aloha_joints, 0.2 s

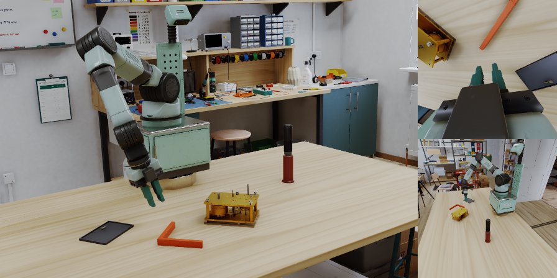R joints 67 57 37 108 -27 34 -18, 373 -255 89, 7 30 -95, 1 -95 -30, 23. Camera 1736 -913 624, -82 52 -23, 54 84 -4
[1.163, 1.002, 0.640, 1.877, -0.473, 0.591, -0.317, 0.24]

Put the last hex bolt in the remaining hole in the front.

[1.133, 1.053, 0.551, 1.700, -0.400, 0.811, -0.180, 0.24]
